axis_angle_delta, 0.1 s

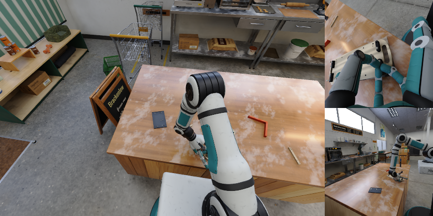R 392 -30 35, -23 -73 -64, 19 61 -77, 5, tips 0 -9 131, 103 -33 137, 7 9 132, -7 8 132, -103 -33 137. Base. Camera 17 199 900, 61 9 -78, 15 -99 0

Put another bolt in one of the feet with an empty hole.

gripper: 0.3; thumb: 0.0 0.0 0.0; index: 0.1 0.0 0.0; middle: -0.2 0.0 -0.1; ring: 0.1 0.0 0.0; little: 0.0 0.0 0.0
base: 0.0 0.0 0.0
